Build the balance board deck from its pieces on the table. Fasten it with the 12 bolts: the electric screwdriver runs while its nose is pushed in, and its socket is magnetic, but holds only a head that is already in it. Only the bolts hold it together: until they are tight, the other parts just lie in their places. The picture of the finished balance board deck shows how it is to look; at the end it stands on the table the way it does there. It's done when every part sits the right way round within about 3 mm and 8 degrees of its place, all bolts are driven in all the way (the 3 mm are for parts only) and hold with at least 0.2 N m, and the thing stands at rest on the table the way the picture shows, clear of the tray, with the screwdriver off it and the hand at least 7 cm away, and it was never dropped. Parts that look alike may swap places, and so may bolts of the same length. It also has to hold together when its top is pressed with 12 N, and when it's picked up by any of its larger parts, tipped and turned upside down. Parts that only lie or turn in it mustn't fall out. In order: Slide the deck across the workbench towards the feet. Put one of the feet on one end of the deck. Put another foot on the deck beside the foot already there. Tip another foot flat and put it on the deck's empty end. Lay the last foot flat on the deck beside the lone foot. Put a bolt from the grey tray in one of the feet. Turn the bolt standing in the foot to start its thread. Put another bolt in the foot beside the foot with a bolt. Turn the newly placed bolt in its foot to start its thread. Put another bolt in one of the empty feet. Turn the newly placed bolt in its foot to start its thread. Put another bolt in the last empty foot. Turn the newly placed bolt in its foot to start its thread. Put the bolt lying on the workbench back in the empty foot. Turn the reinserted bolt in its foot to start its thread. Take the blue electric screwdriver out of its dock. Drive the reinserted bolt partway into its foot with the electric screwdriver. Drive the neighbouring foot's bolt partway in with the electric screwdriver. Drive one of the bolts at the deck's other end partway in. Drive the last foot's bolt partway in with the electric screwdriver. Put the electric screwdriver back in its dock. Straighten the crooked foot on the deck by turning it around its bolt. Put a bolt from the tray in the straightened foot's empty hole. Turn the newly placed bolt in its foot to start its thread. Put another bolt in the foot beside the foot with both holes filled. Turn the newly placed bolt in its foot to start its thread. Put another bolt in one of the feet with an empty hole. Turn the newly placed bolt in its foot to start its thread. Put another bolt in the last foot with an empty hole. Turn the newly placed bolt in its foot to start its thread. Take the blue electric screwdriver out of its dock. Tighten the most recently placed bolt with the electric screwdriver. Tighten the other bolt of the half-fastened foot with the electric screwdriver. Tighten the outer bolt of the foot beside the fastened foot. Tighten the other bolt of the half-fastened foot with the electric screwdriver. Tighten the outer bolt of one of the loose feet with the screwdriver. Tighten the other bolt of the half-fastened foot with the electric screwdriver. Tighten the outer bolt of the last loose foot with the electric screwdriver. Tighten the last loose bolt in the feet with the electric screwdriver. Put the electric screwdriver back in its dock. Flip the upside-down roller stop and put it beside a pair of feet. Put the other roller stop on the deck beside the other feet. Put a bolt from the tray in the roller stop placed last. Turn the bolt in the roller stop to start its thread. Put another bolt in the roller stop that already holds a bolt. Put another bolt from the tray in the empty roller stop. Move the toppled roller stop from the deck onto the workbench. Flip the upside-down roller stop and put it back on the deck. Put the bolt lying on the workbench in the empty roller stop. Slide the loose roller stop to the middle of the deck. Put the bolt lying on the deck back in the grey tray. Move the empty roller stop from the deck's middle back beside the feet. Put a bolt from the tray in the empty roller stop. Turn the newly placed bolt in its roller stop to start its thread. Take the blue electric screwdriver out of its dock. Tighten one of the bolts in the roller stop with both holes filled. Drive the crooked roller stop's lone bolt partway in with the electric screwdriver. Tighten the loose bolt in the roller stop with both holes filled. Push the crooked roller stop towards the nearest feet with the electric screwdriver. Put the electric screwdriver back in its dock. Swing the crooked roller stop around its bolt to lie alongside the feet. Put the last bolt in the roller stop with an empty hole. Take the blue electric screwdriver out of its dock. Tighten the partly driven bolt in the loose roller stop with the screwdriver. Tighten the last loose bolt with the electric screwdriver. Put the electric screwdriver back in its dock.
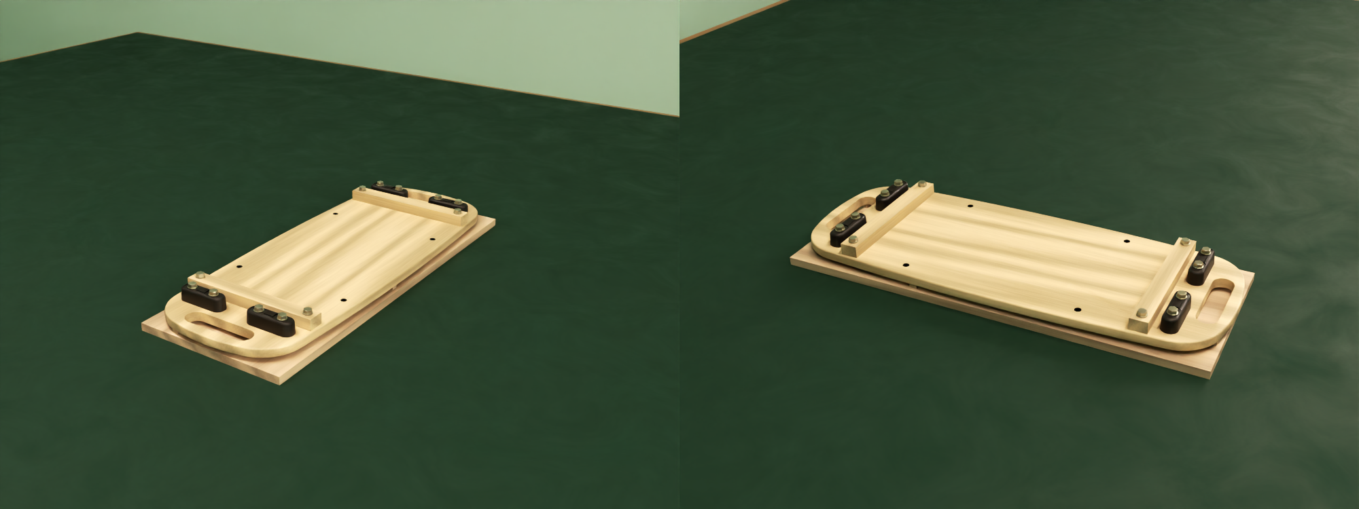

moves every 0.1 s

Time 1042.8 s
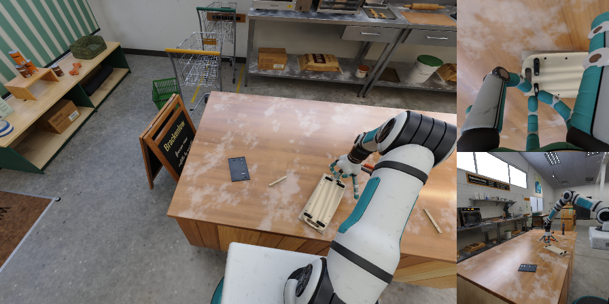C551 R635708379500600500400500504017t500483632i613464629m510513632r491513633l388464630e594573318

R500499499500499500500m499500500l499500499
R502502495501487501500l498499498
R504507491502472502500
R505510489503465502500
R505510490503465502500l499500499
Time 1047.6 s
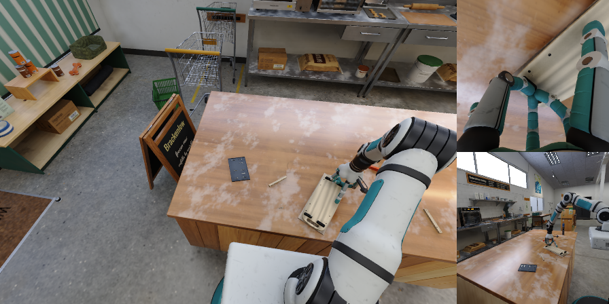C551 R637716374496600503435495576002t500491632i606466635m506508633r495507633l394466635e598577318

R500500499498553502500m498499499
R500499499498554502500
R499500499498554502500
R499500499498553502500
R499500500498553502500m498498498
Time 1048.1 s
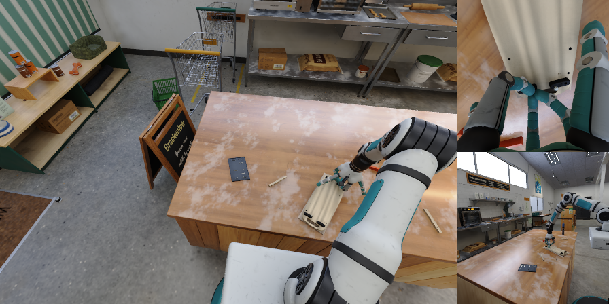C551 R637716374496600503529498596002t500491632i606466635m506508633r495507633l394466635e598577318

R499500500497553502500
R499500500497553502500
R499500500498554501500
R499500499498554501500
R499500499498553502500
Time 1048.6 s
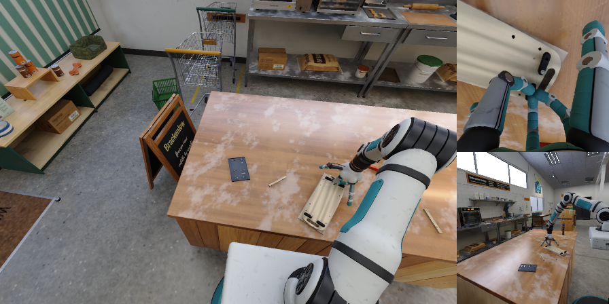C551 R637716375496600503596503526002t500491632i606466635m506507633r495507633l394466635e598577318

R500500500498553502500t500501500
R500500500498553502500
R500500500498553502500r500499500
R500501499498554501500m499499499
R500500499498554501500t500501499r501499499
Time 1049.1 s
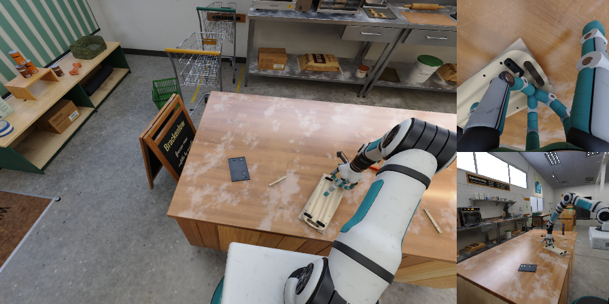C551 R637716375496600503574505433001t500492632i606466635m506507633r495506632l394466635e598578318

R499499499498553502500
R500499499498553502500
R500499499498553501500
R499500499498554501500
R499499500498552502500
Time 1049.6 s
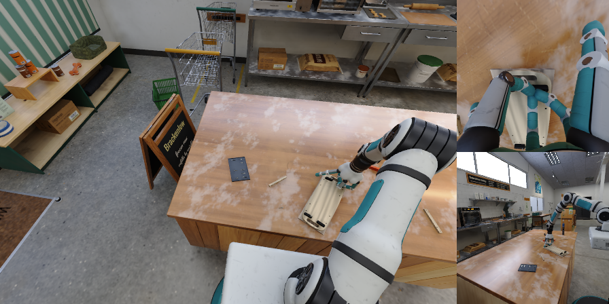C551 R637716374496600504483503401000t500492631i606466635m506507632r495506632l394466635e598577318

R500498499499535501500
R500498499m500501500r499500500
R500497500501486500500t500499500r499501500
R500496500501463499500t500498500m501501500
R500495499502452498500t500498500m501501500r499502500
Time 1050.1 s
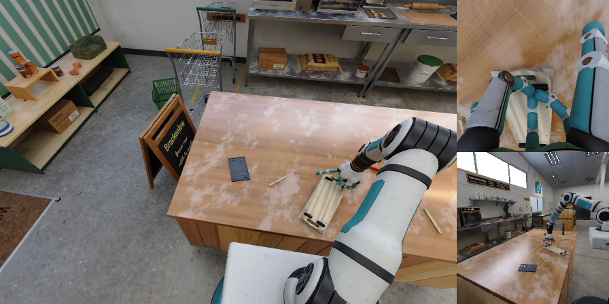C551 R637715374496600504497503400003t500491632i606466635m506508633r494507632l394466635e598577317

R499493499502449498500t500497500m502502500r499502500
R500491499502448498500t500494500i502499499m503505499r496506499l498499499
R500491500502448499500t500498501i504499497m500501500r499503500l496499497
R499492499502448499500t500497501i503499497m501503500r498504499
R499493499502448498500t500497501i503499497m501502501r498503499l497499497
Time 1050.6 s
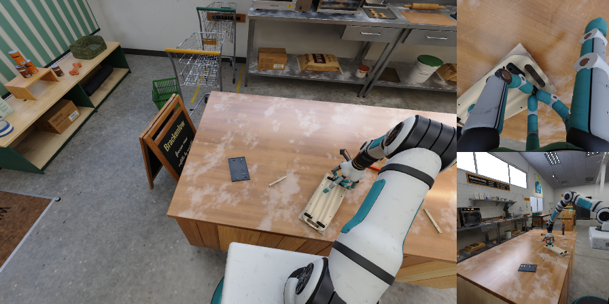C551 R637711374496600503581505442013t500486632i608465634m508511632r491513633l391465632e598575317

R499494500502448498500i504498496l497499497
R498496501502448498500m501502500r500501500
R498497501501448498500r501499501
R498497501501448498500
R499498501501449498500i503499497l499500499
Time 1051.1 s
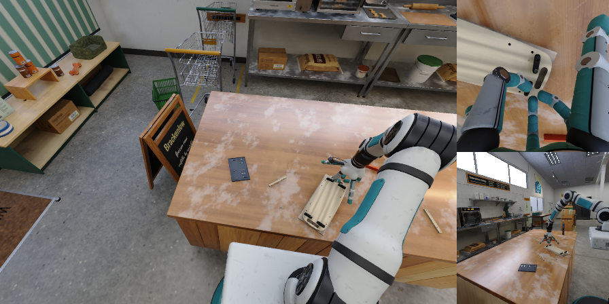C551 R637710375497600502594502534017t500484633i611464631m509513633r490514633l388464630e596574317

R499498502501449498500
R499498502501448499500
R499498501501448499500
R498498501501448498500
R498497501501448498500
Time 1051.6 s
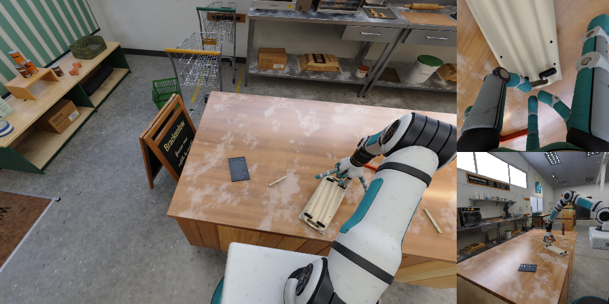C551 R636709376498600502524499597017t500484633i611464631m509513633r490513633l387464629e596574317

R498497501500448499500
R498497501500448499500
R498497502500448499500
R498497502500449499500
R498498501500449499500
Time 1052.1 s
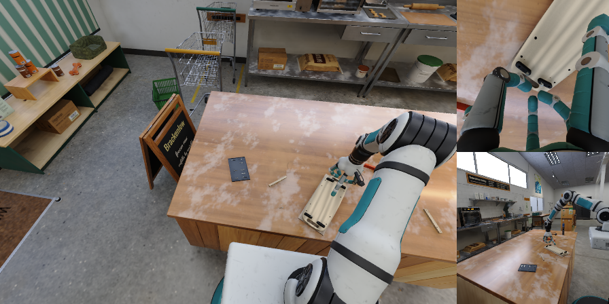C551 R635708378499600500441499581017t500484633i611464631m509513633r490513633l387464629e595573318

R498498500500449499500
R499497500500452499500
R499497501500458499500
R499498501500469500500
R499499500500481500500
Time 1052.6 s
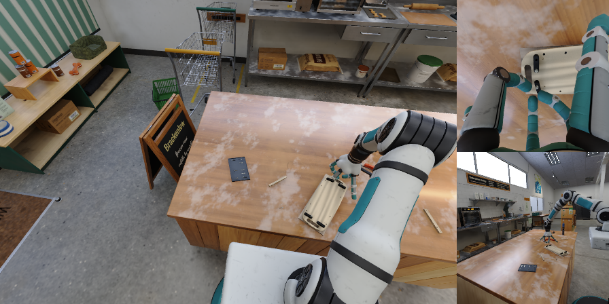C551 R635707378500600500401500513017t500484633i611464631m509513633r490513633l387464629e594573318

R499500500500491500500
hold
hold
hold
hold
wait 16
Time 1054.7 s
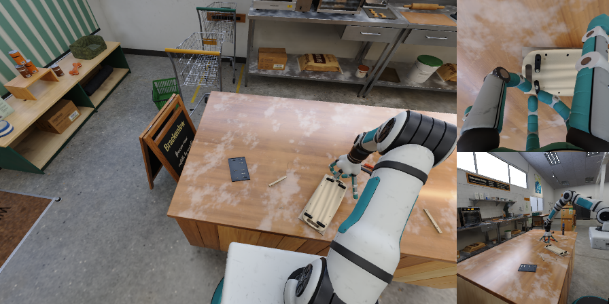C551 R635708379500600500400500505017t500484633i611464631m509513633r490513633l387464629e594573318

R502501496501491500500
R505505491502476501500
R508508487503467502500
R509509486503465502500
R506508489502473502500
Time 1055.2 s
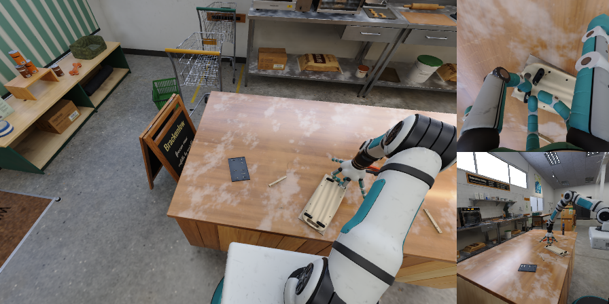C551 R638711374497600503409499458017t500484633i611464631m509513633r490513633l387464629e597574317

R503507493501486501500
R500505497501495500500
R499502499
hold
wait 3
R500500499
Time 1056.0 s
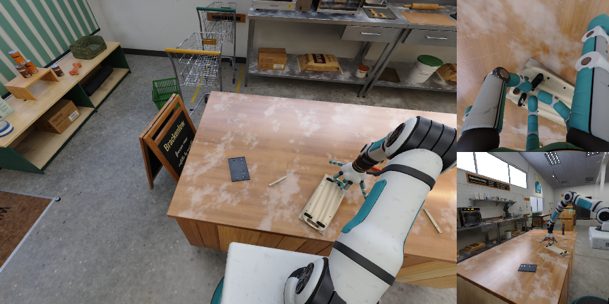C551 R638713373496600504413499451017t500484633i611464631m509513633r490513633l387464629e598575316

R500502499
R500503499
R499504500
R499503500
hold
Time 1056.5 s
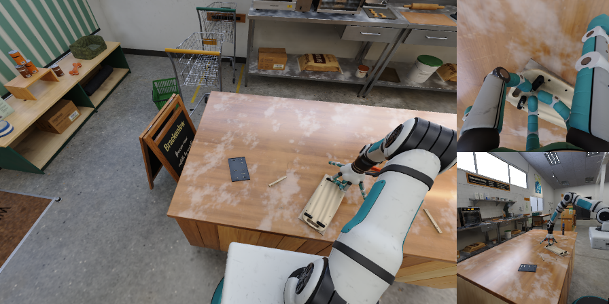C551 R638716373496600504413499451017t500484633i611464631m509513633r490513633l387464629e599577317

hold
Rt500503500m499498500r502497500
Rt500505500m497496500r503496500
Rt500505500r503496500
Rt500505500m497496500r503495500
Rt500505500m497496500r503495500
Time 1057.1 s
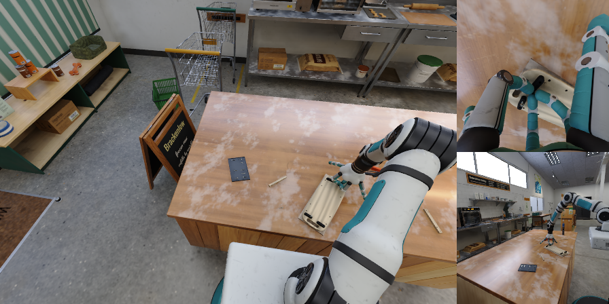C551 R638716373496600504413499451006t500490633i611464631m507509633r493509634l387464629e599577317

Rt500505500m497496500r504495500
Rm496495500r501500499
Rt500501499m499499499r502498498
Rt500502498i500500499m499499498r502497497l503501502
Ri499500501l504501504
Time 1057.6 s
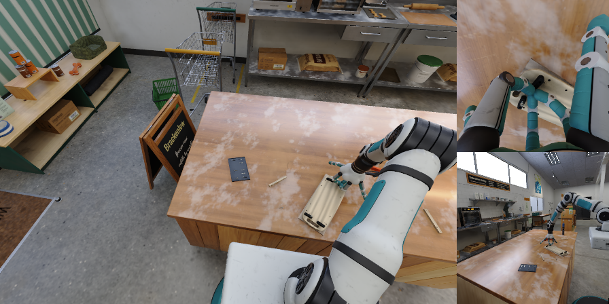C551 R638715373496600504413499451002t500492633i611464631m505507633r494507634l388464630e599577317

Ri499501501
Rt500501499r502498498l503501503
hold
Ri499500501l501500500
Ri498500502l501500500
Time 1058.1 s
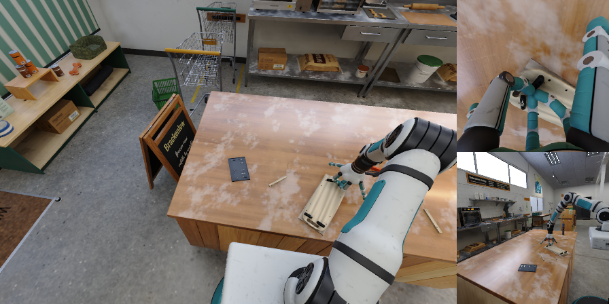C551 R638715373496600504413499451002t500492633i609465633m506507633r494507634l393465634e599577317

Rl502500501
Ri499500500r501498498
Ri501500499
R500500500500504500500i501500499
R500500500499522501500i498501501
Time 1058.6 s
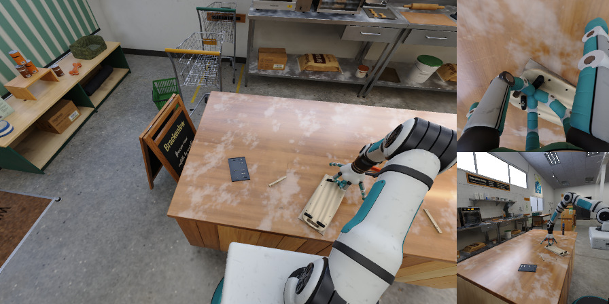C551 R638715373496600504410498457002t500492633i608465633m505507633r494507633l394465635e599577317

R500500500498542502500
R500500499498552502500
R500500499498553501500t500502499
R500500499498553501500r501498499
R499500500498554502500
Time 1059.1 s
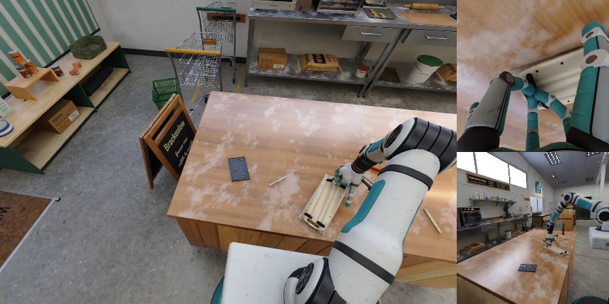C551 R638716373497600504409495540002t500492633i605466635m506507633r494507633l394465635e599577317

R499500499498554502500
R499500499498553502500
R499500499498553502500
R500500499498553502500
R500500499498553502500
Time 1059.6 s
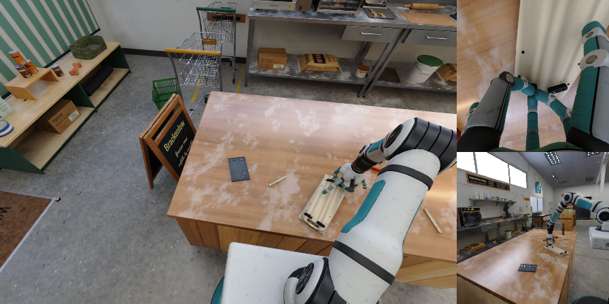C551 R638716373496600504495496600002t500492633i605466635m506507633r494507633l394465635e599577317

R499500499498554502500
R499500499498554502500
R499500499498553502500r502498498
R499500499498553502500
R499500500498553502500
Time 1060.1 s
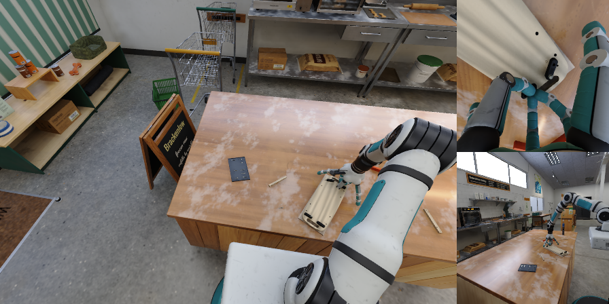C551 R638716373496600504575501566000t500493632i605466635m506507632r495506633l394465635e599577317

R499499500498553502500
R499499499498554502500
R500500499498554502500
R500500499498553502500
R500500499498553502500r502499499
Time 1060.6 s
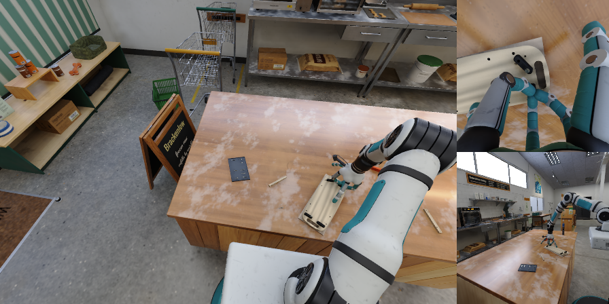C551 R638716373496600504593505462000t500493632i605466635m506507632r495506633l394465635e599577317

R500500500498553502500
R500500500498554502500
R499500500498554501500
R499500500497553501500
R500500500498553502500
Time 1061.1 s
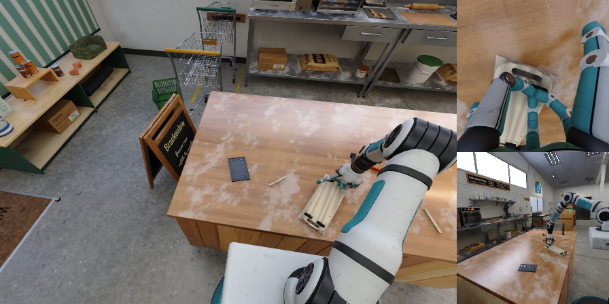C551 R638716373496600503527504404000t500493632i605466635m506507632r495507633l394465635e599577317

R500500500498553502500r501498499
R500499499498550501500r501499499
R500499499499531501500m499500500r500499500
R500498499500508500500t500499500m500501500r500501500
R500497499501481499500m501501500r499501500
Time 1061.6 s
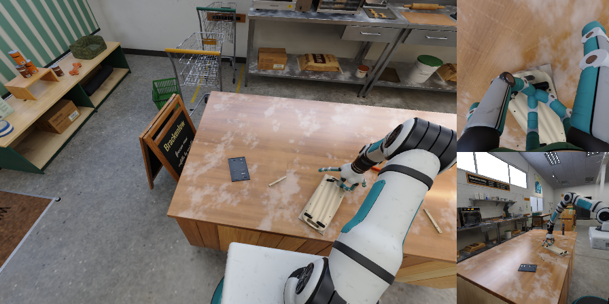C551 R638715373496600504466502406001t500492632i605466635m506507633r495507633l394465635e599577317

R499496499502461499500t500498500
R499494499502451499500m501501500r499501500
R500491499502449498500t500495500i502499499m502503500r498503500l498500499
R500489499502449498500t500492500i505498496m504506500r496506499l496499497
R500489498502449498500t500498500i506498496m500502500r500501499l495499496
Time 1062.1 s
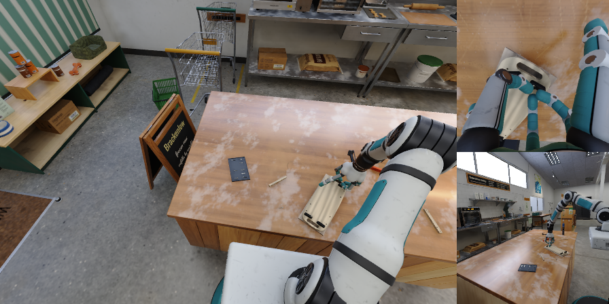C551 R638712373496600504545505411009t500487632i607465634m508510632r493510633l393465634e598575316

R504491493501449497500t500498500i505499496m501503500r499502500l495499496
R507492489500449497500t500498500i503499497m501502500r499502500
R508493488499454497500l498499498
R508493489499461498500i501499499
R505495492499472498500
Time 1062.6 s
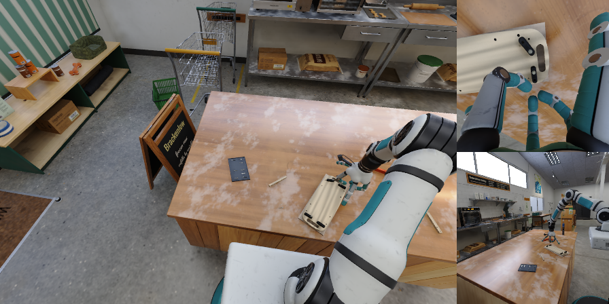C551 R642708368499600501599501483016t500484632i612463629m510513632r491513632l388464630e598571314

R503497495499483499500
R501499497499492499500
hold
R499499500500500500500
hold
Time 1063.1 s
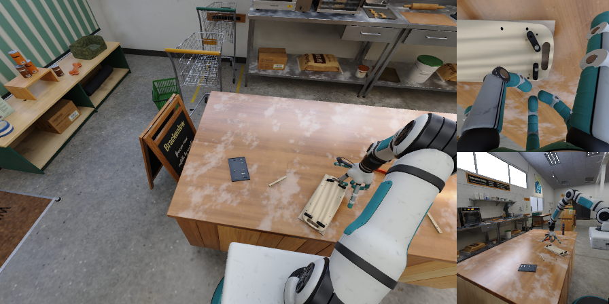C551 R643708367500600500600500494017t500484632i613463629m510514633r491513632l388463629e598571313

hold
hold
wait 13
R496499498500494500500t500497500m501502500r498502500
R484499496500478500500t500494500m503504500r496505500
R473499493500464500500m503504500
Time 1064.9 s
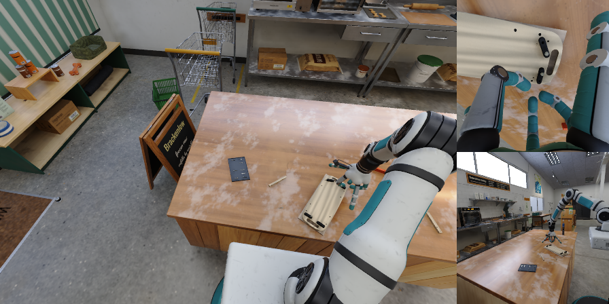C551 R638708366500600500599500516023t500480632i613463629m511516632r489516632l388463629e597569313

R469499492500458500500
R470499492500457500500t500499500
R470499493500457500500
R470499494500457500500
R469500494500457501500
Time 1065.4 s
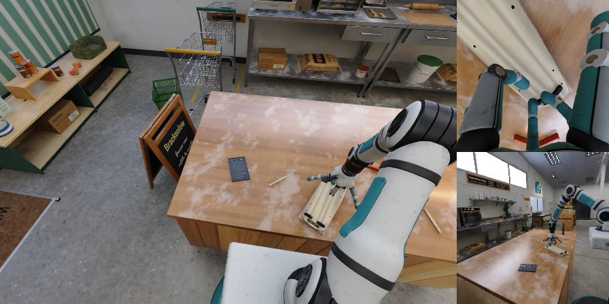C551 R622708363501600500557500582028t500478632i613463629m513518633r487518632l388463629e590563313

R470500493500457501500
R470499493500457500500
R469498493500457500500
R469499493500458500500
R470500492500458500500
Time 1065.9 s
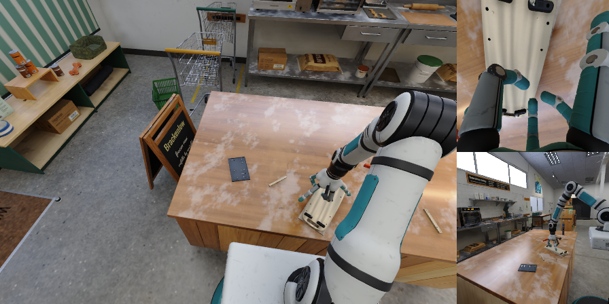C551 R605708359501600500480500598028t500478632i613463629m513518633r487518632l388463629e582558313

R471500493500457501500
R471501493500457501500
R470501493500457500500
R469500492500457500500
R469500492500457500500
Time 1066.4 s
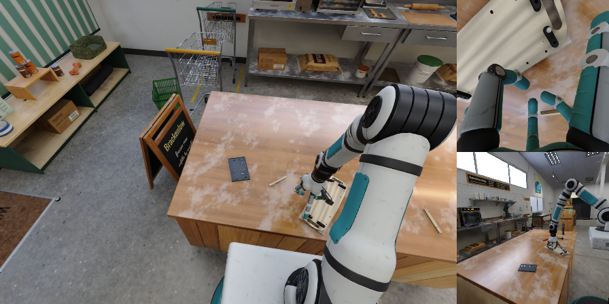C551 R589709356500600500415500553028t500478632i613463629m513518633r487518632l388463629e574555314

R470500493500458500500
R469499493500458500500
R468500492500461501500
R468504492500470501500
R470507493500480500500
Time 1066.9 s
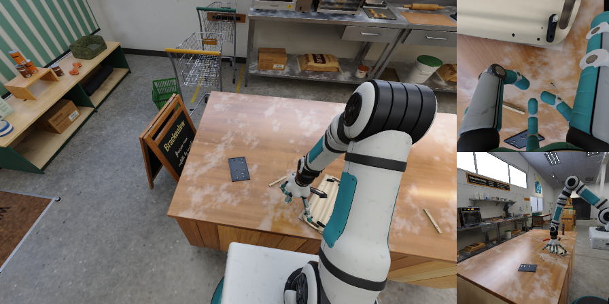C551 R572710352500600500401500488028t500478632i613463629m513518633r487518632l388463629e565553315

R473509493500490500500
R477509494
R484507495500500501500
R491503497
R497501499
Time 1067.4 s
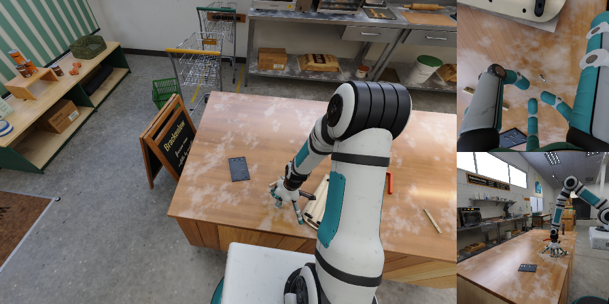C551 R563714350500600500402500483028t500478632i613463629m513518633r487518632l388463629e559554318

hold
hold
hold
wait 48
R501503495500501500500t500503500m498497500r502497500
R502512489500504500500t500502499m499498499r501498499
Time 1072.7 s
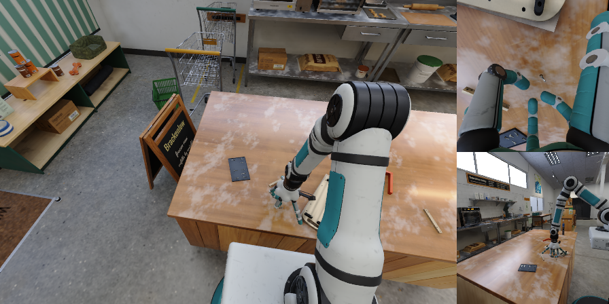C551 R563714350500600500401500483028t500478632i613463629m513518633r487518632l388463629e559555318

R502517486500506500500t500508495i497501503m495493495r505494495l504501504
R502516488500505500500t500514490i494502505m492489491r508489491l506502505
R501512492501503500500t500516488i494502505m491487489r509488489l506502505
R501510496t500510494i494502505m494491494r506491494l506502505
R501507498500501500500t500490509i505499495m504508507r496507507l494498495
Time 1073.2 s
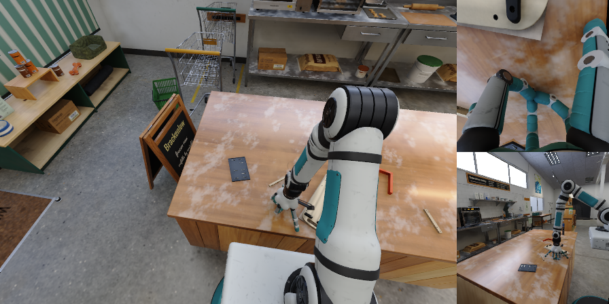C551 R563723345500600501400500490001t500493623i607465634m507505625r493507625l394465635e560560323

Ri504499496
Ri505499496l496499496
Ri505499496m503506504l497499497
Ri502499498m504505505l499500499
Rm504505505
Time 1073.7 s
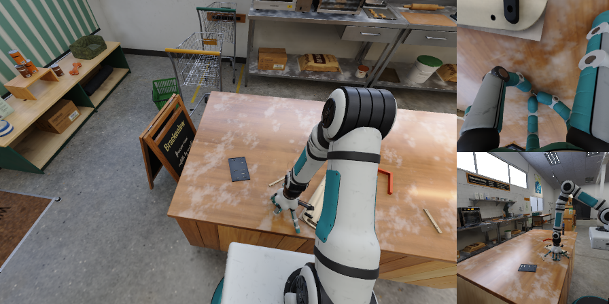C551 R563723345500600500400500491018t500482632i614463628m509513630r489514632l387463629e560561323

R500500499t500499501
R500498499t500498501m502502502
R500497499i502500498
R500499499
R500502499t500501500i502500498
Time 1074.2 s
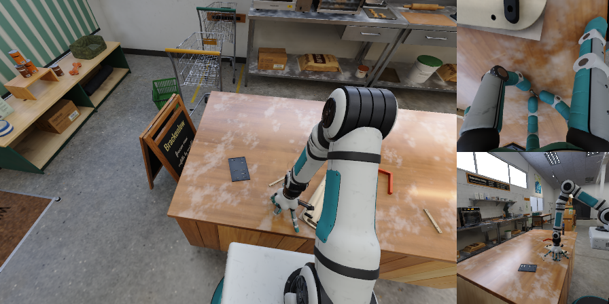C551 R563723345500600500400500491022t500481633i608465633m512516633r489515633l387463629e560560323

Rt500501500i502499498m499499500
Ri505498495
hold
Ri506498494m499500500
Ri503499497
Rt500502500i503499497m498498500r502498500
Rt500505500m497496500r503496500
hold
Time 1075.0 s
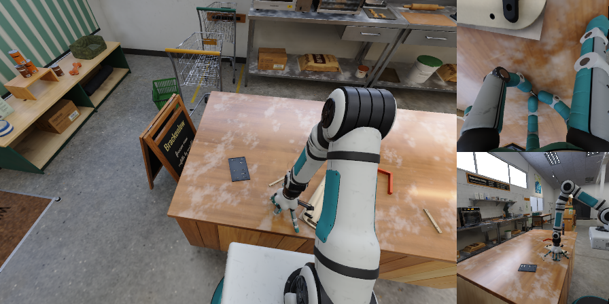C551 R563723345500600500400500491015t500485632i610464632m509513632r491513632l387463629e560561323

Rt500505500m497496500r503496500
Rt500505500m497496500r503496500
Rt500501500m500499500r500499500
Rt500502499i501500499m499498499r501498499l503501503
Ri499501501m499499499l506502505
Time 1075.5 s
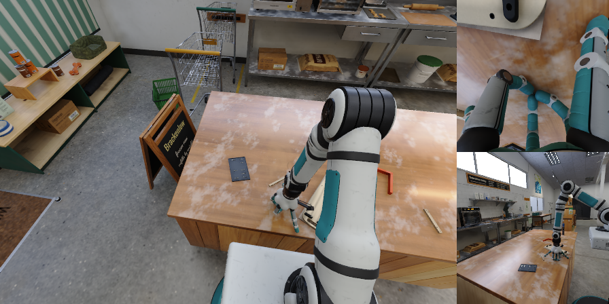C551 R563723345500600500400500491007t500489632i610464632m507509632r493510632l388464630e560561323

R501499499t500502499i497501503l506502505
R501496499i496501503r501499499l506502505
R501493499r502499499l506502505
R501491499i497501502m499499499l506502505
R500492499i496502503l506502504
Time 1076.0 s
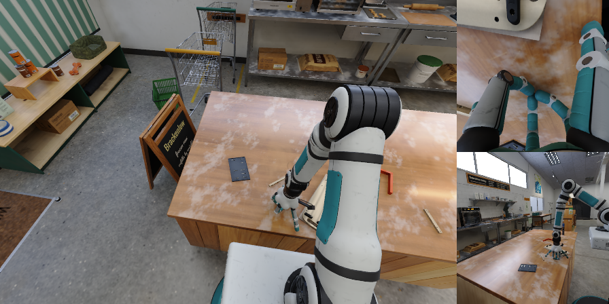C551 R563720345500600500400500491005t500490631i605466636m507509632r493509632l397467638e560559321

R500495500i495502504l503501502
Ri495502504l502501501
Rl503501501
Ri499500500
hold
hold
